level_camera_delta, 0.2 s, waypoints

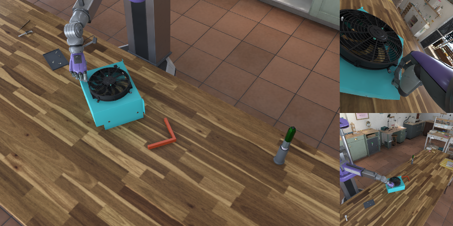R -395 1208 1194, 0 100 0, 16 0 -99, 0, tips 18 43 103, 21 51 102, 7 33 70, -8 29 64, -17 31 56. Base. Camera 1344, 0 77 63, 100 0 0

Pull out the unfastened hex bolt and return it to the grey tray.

Rt501504498i500496498m500500500r500500499l501500501
